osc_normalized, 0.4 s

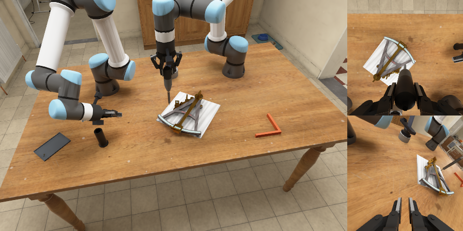R 436 -337 884, -40 65 -64, 48 75 46, 14. L 404 -71 1079, 0 0 -100, 0 -100 0, 37. Camera 1204 -166 1625, -69 10 -72, 17 98 -3

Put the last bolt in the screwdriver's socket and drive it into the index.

[-0.030, -0.531, -0.019, -0.302, -0.482, 0.196, 0.67, -0.217, 0.525, -0.072, -0.008, -0.007, -0.007, 0.37]
